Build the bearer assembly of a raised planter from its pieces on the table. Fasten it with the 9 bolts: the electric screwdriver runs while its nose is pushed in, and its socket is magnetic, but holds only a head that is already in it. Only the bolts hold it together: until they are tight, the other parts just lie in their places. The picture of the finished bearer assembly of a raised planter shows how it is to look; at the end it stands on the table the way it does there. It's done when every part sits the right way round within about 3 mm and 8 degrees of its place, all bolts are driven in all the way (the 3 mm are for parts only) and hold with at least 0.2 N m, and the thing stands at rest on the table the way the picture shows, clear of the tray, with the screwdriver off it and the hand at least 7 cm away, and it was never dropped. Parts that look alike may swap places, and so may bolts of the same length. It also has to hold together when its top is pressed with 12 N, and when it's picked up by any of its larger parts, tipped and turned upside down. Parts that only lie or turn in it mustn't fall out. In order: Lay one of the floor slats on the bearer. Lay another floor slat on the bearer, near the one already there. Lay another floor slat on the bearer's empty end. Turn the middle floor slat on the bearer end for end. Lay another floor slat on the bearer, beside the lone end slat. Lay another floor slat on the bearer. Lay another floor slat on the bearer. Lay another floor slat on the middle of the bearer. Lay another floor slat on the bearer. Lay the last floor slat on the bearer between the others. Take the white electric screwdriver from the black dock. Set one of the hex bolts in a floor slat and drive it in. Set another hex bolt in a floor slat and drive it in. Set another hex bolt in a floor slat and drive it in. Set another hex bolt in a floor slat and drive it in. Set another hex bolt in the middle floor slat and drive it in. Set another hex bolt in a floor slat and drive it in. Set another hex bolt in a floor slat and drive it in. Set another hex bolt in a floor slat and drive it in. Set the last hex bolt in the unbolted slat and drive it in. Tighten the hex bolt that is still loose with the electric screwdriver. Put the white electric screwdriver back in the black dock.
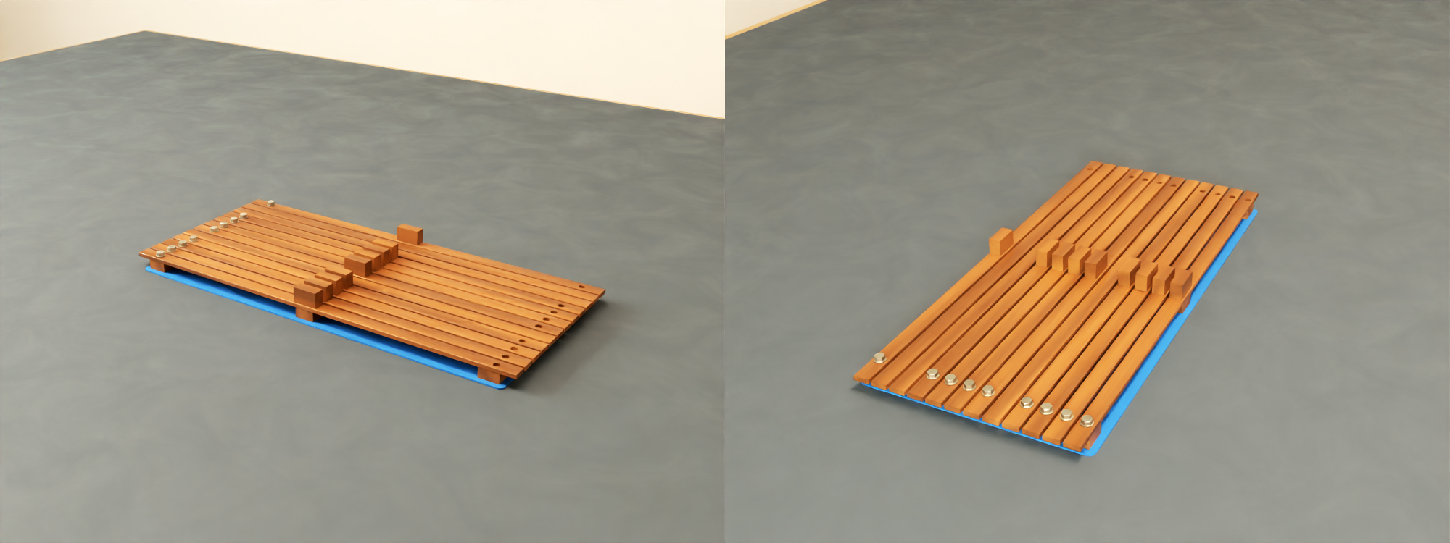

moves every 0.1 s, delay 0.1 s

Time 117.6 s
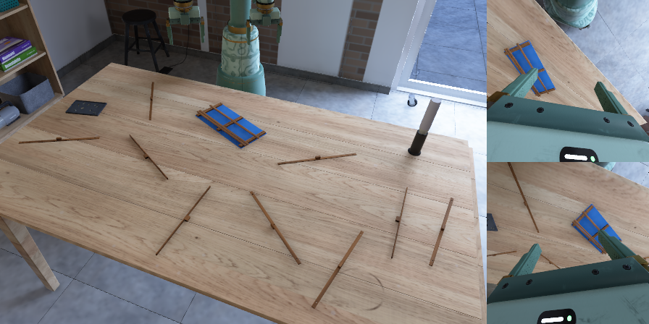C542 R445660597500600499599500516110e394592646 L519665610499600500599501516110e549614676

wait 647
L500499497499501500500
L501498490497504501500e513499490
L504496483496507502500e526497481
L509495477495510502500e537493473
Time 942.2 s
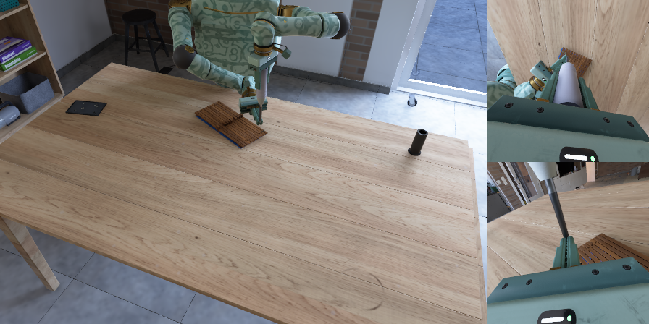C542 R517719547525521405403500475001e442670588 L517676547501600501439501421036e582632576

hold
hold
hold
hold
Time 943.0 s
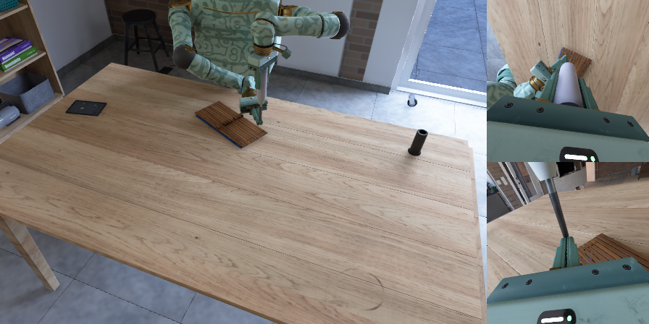C542 R517719547525521405403500475001e442670588 L517676547501600501439501421036e582632576

hold
hold
hold
hold
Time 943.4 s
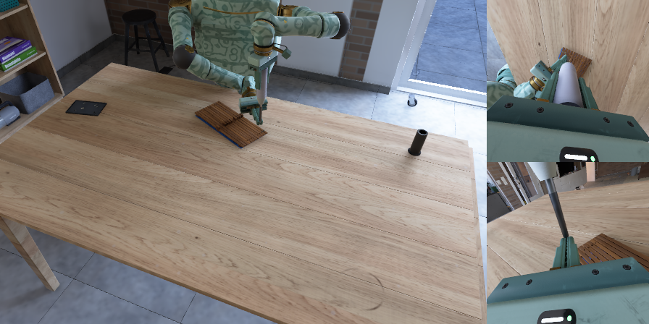C542 R517719547525521405403500475002e442670588 L517676547501600501439501421036e582632576

R500500501500500500514
R500500501500500500508
hold
hold
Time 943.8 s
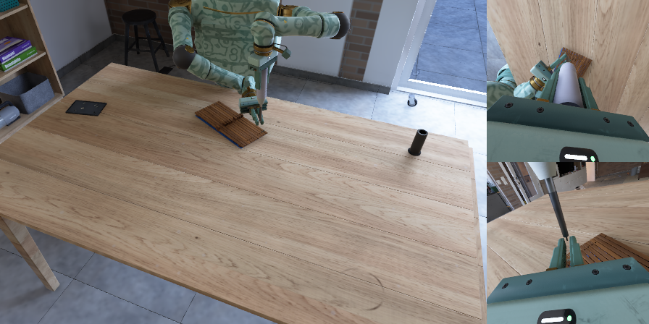C542 R517720547525521405403500475009e442670588 L517676547501600501439501421036e582632576

R499499503e496506501
R498499510e491515503
R495500514502500501500
R492504515508500502500e488505500
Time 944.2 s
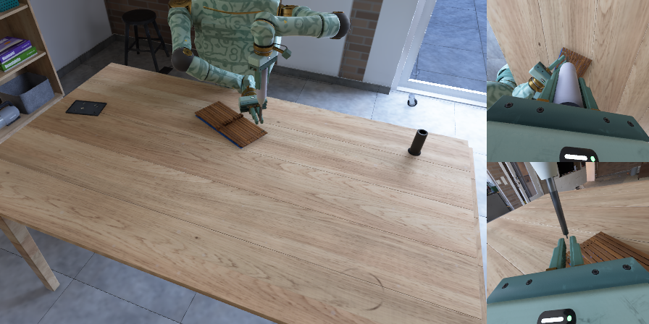C542 R516720550525522406403500475009e439674588 L517676547501600501439501421036e582632576

R491506512513500503500
R490509508515500504500
R490509505516500504500 L500500501
R490509505517500504500 L500505501
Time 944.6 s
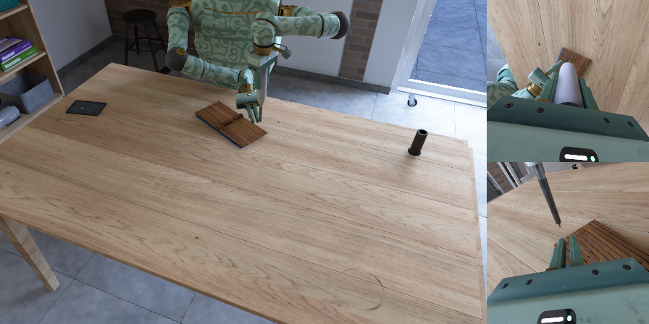C542 R512723554523542413403500474009e434671587 L517677547501600501439501421036e582632576

R490509505517501505500 L500510501
R491509505516500504500 L500512500
R493509505513500503500 L500514501
R496508503 L500514501
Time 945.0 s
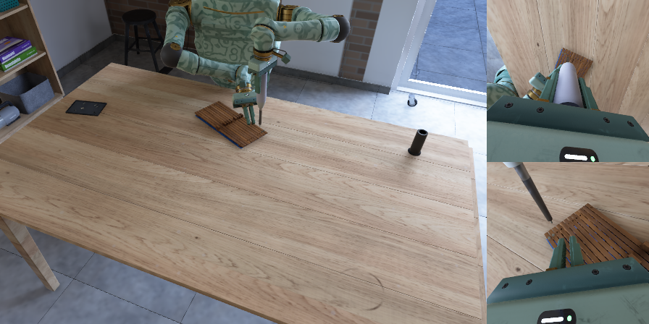C542 R508728555520562424403500475009e430667586 L517682547501600501439501421036e583636575

R499507502502500501500 L500513501
L501510501
L501506501
hold
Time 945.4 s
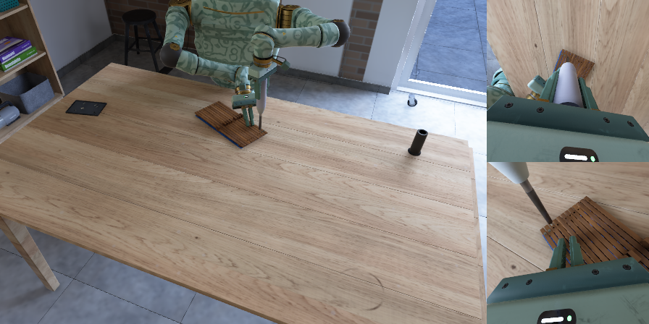C542 R507730556519564425403499475009e430667587 L517688547501600501439501421036e583639575

L499499501
hold
hold
hold
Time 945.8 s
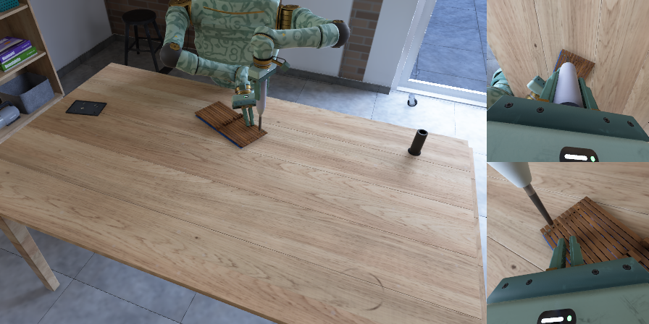C542 R508729556519564425403499475009e430667587 L517688547501600501439501421036e583639574

hold
hold
hold
hold
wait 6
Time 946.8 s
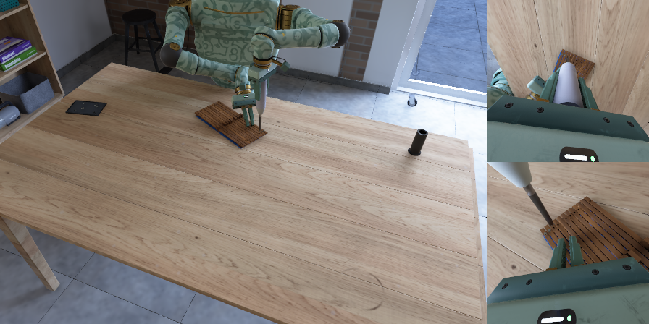C542 R508729556519564425403499475009e430667587 L517688547501600501439501421036e583639574

hold
hold
hold
hold
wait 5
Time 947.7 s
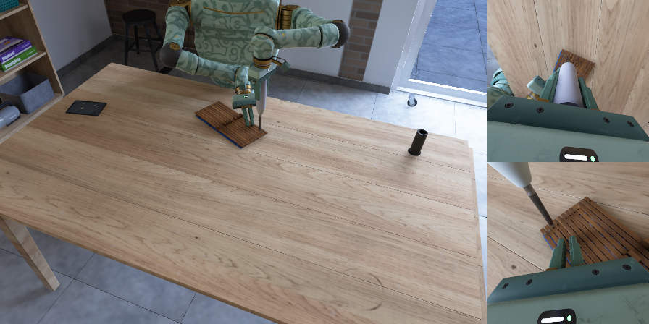C542 R508729556519564425403499475009e430667587 L517688547501600501439501421036e583639574

hold
hold
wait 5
L500499501
L501501501
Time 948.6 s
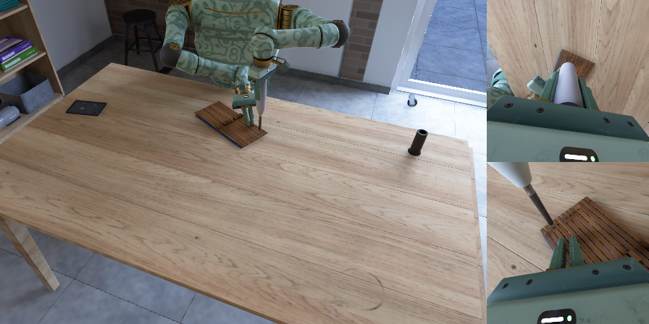C542 R508729556519564425403499475009e430667587 L517688547501600501439501421036e583639574

L501502501
L500501501
L500500501
L500500501
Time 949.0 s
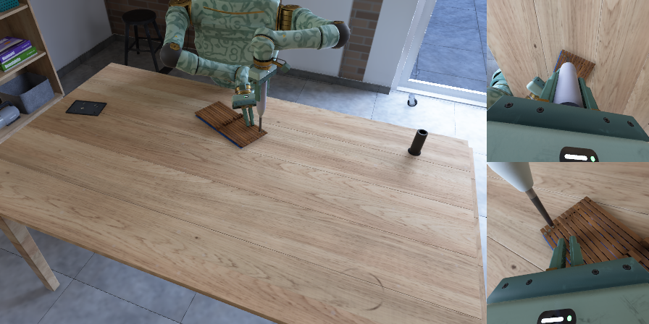C542 R508729556519564425403500475009e430667587 L517689547501600501439501421036e583640574

L500500501
L500500501
L500500501
L500500500
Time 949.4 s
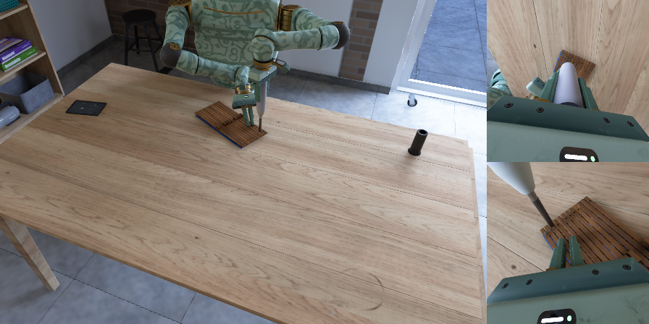C542 R508729556519564425403499475009e430667587 L517690547501600501439501421036e583641574

L500500500
L500500501
L500500501
L500500501
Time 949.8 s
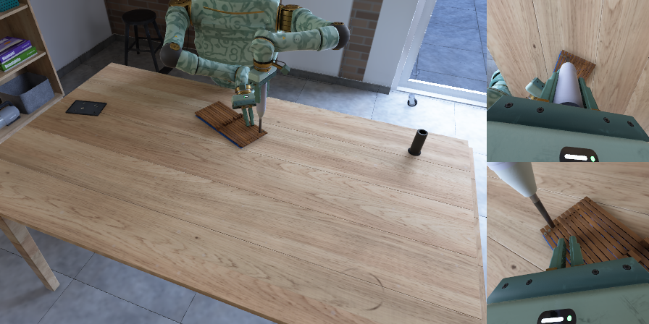C542 R508729556519564425403499475009e430667587 L517691547501600501439501421036e583641574

L500498501
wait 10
L500499500
L500500501
L500501501
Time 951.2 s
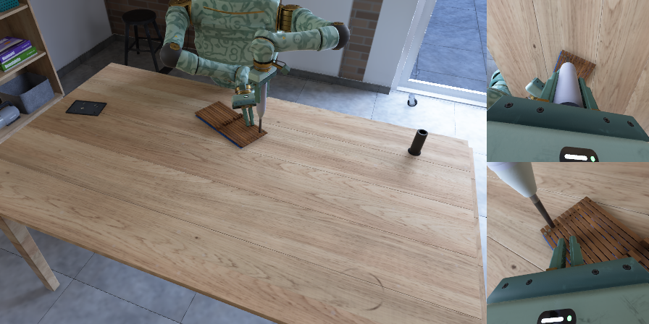C542 R508729556519564425403499475009e430667587 L517691547501600501439501421036e583641574

hold
hold
hold
L500501501
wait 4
L500502501
hold
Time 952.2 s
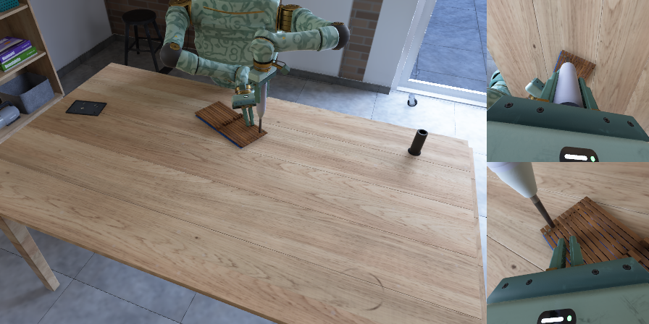C542 R508729556519564425403499475009e430667587 L517691547501600501439501421036e583641574

hold
hold
hold
L500502500
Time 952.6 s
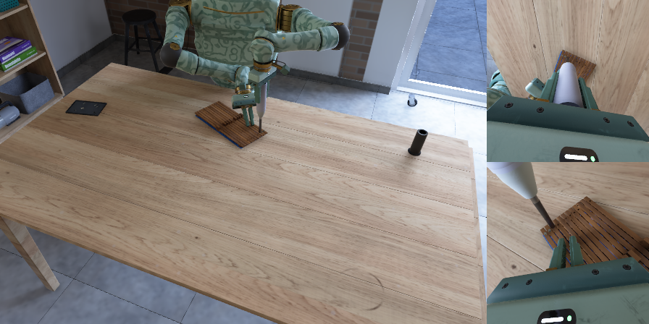C542 R508729556519564425403499475009e430667587 L517691547501600501439501421036e583641574

hold
hold
hold
hold
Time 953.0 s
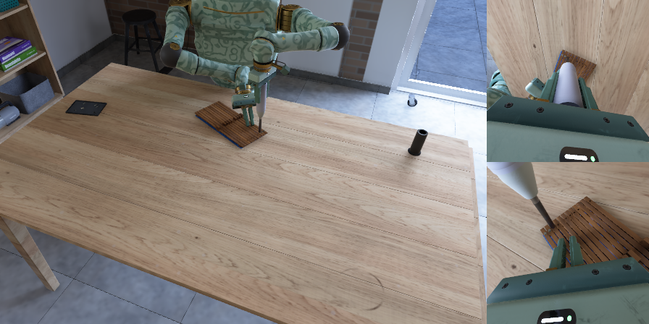C542 R507729556519564425403499475009e430667587 L517691547501600501439501421036e583642574

hold
L500502501
hold
hold
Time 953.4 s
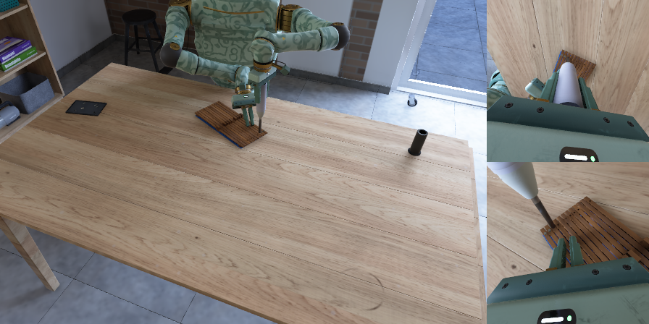C542 R507729556519564425403499475009e430667587 L517692547501600501439501421036e583642574

hold
hold
L500502500
hold
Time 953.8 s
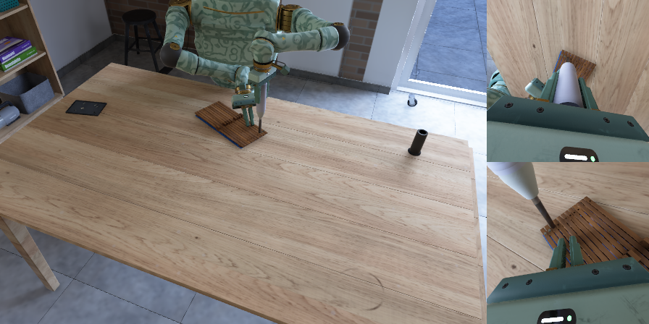C542 R508729556519564425403499475009e430667587 L517692547501600501439501421036e583642574

hold
L501502501
hold
hold
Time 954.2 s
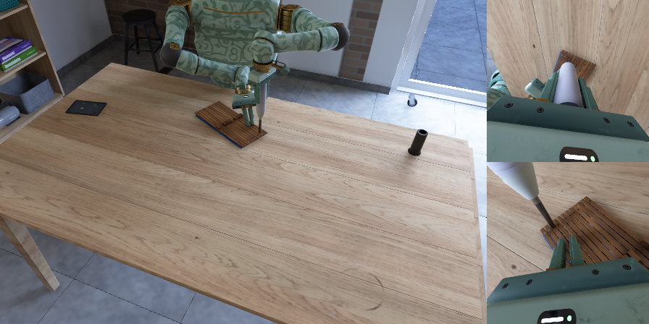C542 R507729556519564425403500475009e430667587 L517692547500600501439501421036e584642574

L500502500
L500503500
hold
hold
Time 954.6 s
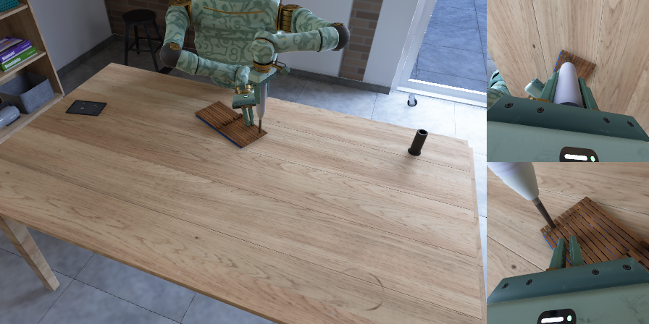C542 R507729556519564425403499475009e430667587 L517692547500600501439501421036e584642574

hold
hold
hold
hold
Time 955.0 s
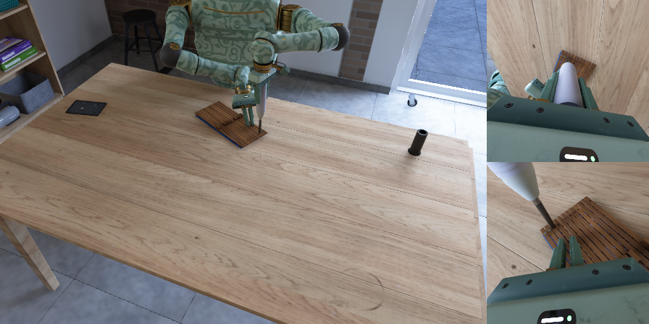C542 R507729556519564425403499475009e430667587 L517692547500600501439501421036e584642574

L500503501
hold
hold
hold
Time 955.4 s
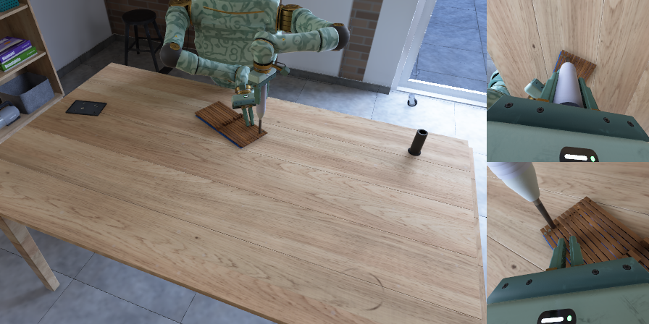C542 R508729556519564425403499475009e430667587 L517692547501600501439501421036e584642574

hold
L501502500
hold
hold
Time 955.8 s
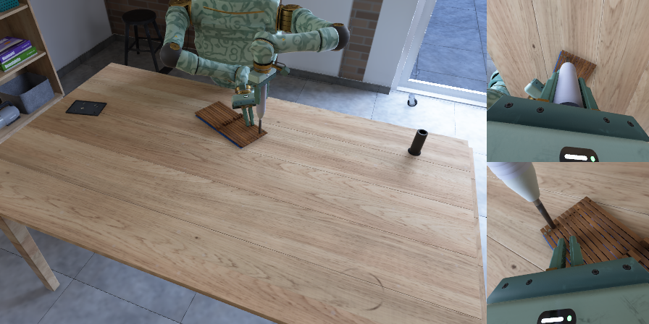C542 R507729556519564425403499475009e430667587 L517692547500600501439501421036e584642574

L500502500
hold
hold
hold
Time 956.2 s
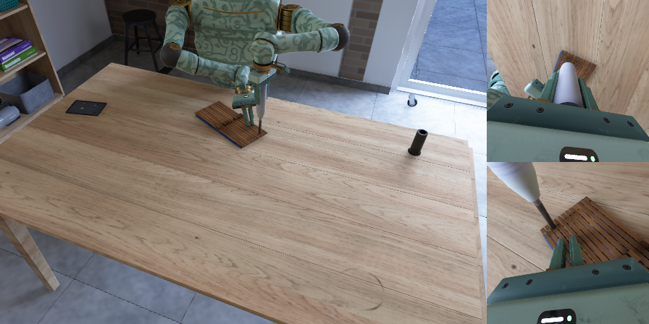C542 R507729556519564425403499475009e430667587 L517693547500600501440501420036e584642574

hold
hold
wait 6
R500501500
R500502500 L500500501
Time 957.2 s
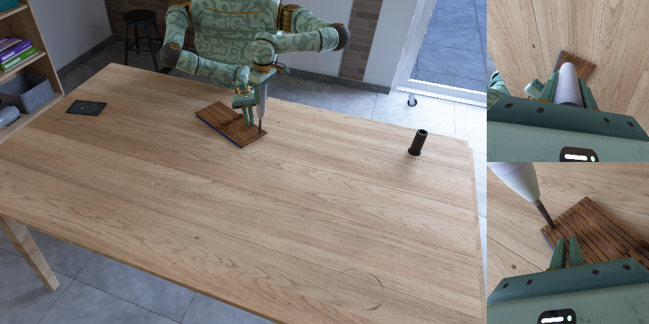C542 R507729556519564425403499475009e430667587 L517693547500600501439501421036e584642574

R500502500 L500499501
R500502501 L500498501
R500501501 L500496501
L500494501
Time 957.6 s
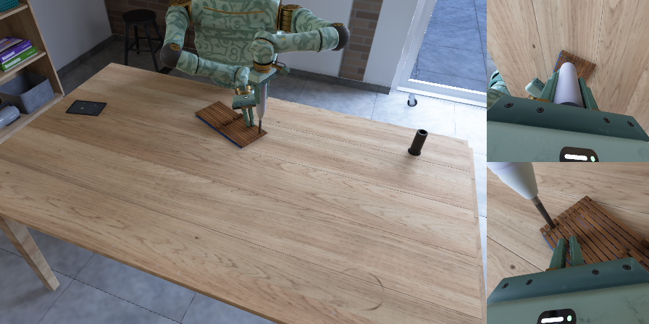C542 R508730556519563425403500475009e430668587 L517692547501600501439501421036e584642574

R500500500 L500491500
R500499501 L500488500
R500492501 L500485501
R500482501 L500480501
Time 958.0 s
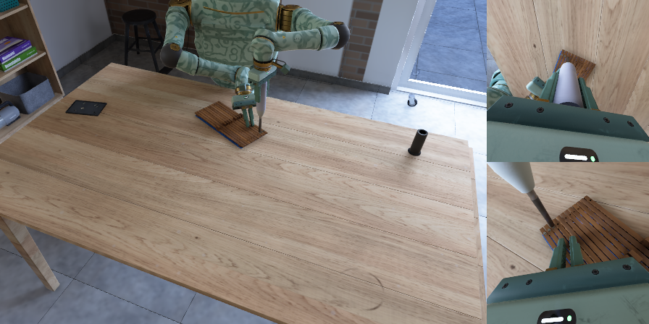C542 R508730556519564425403499475009e430667587 L517689547501600501439501421036e583640575

R493479502501504500500 L500478501500495500500
R483483504502510500500 L499481500500488500500
R475490505503515499500 L499487500500484500500
R470497506503517499500 L499491500500483500500
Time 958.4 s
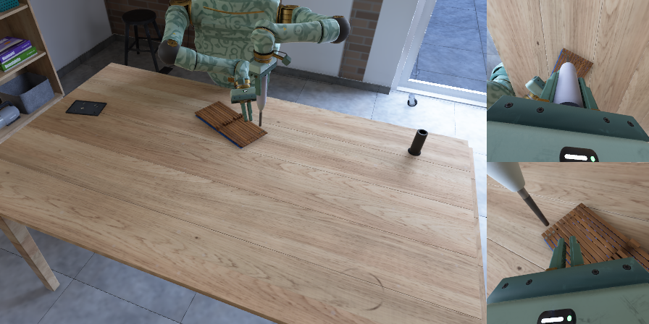C542 R503722556513565425401500484009e427664586 L517681547500600501449501414036e582634576

R468500507504519499500 L499492500500482500500
R467501507504519499500 L499491500499481500500
R467501508504519499500 L499492500499481500500
R467501508504520499500 L499493500500482500500
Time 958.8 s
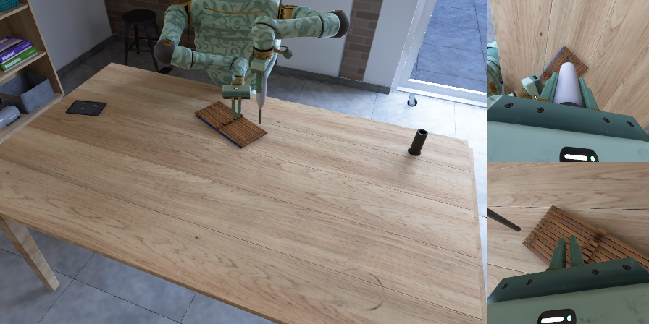C542 R489722559495569428401503510009e423663586 L517679546500600501474501404036e582630577

R467501508504520499500 L499493500500482500500
R467501508504520500500 L499492500500482500500
R467500509504519500500 L499492500500482500500
R468500509504519499500 L499492500500482500500
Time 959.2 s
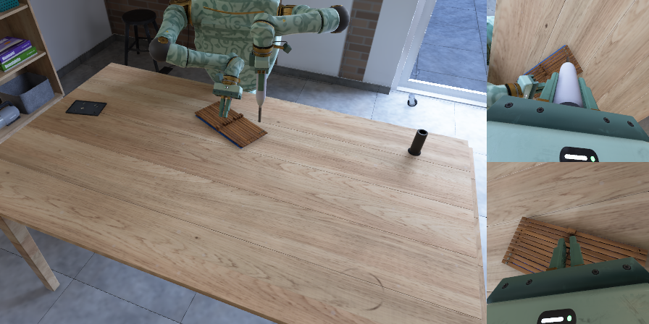C542 R475723562477574436407503537009e419660587 L516676546500600501501501400036e581626578

R468500509503520498500 L499492500500482500500
R468501510503520498500 L499492500500482500500
R468500509503520498500 L499492500499481500500
R469500509504520498500 L499492500500481500500
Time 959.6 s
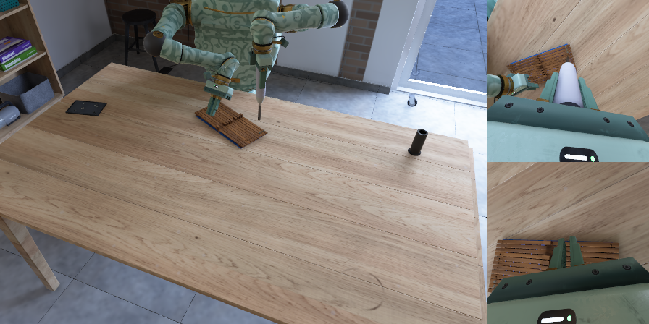C542 R460723566462578450423503564009e414654587 L516673546500600501531501405036e580622579

R469500509503519498500 L499492500500482500500
R469500509503519497500 L499492499500482500500
R469500510503519497500 L499492500500482500500
R470501510502519497500 L499493501500482500500
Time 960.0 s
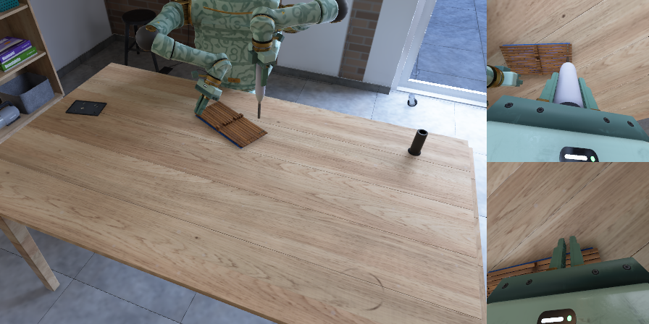C542 R449723569454581464442503581009e406650590 L515671545500600501553501415036e578618581

R471501509502519497500 L499493500499483500500
R471500509502519497500 L500493500500485500500
R471500509501519497500e475498512 L500494500500490500500
R471500509501519496500
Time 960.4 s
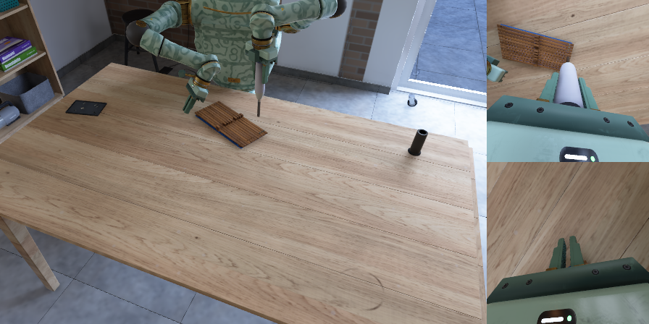C542 R434724573450585481470503595009e396648594 L515669545499600501572501431036e577615582

R471500509501519496500
R471500510501519496500
R472500510501518496500
R472499509500518497500
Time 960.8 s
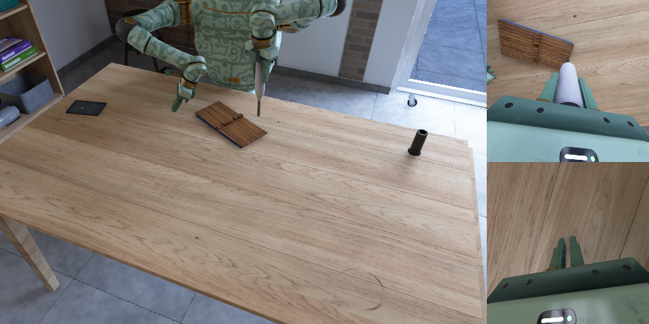C542 R423724576452588495494503600009e385647601 L515669545499600501573501431036e577615582

R472499508499519497500
R472500508500519497500
R472500508500518496500
R473500508499518496500
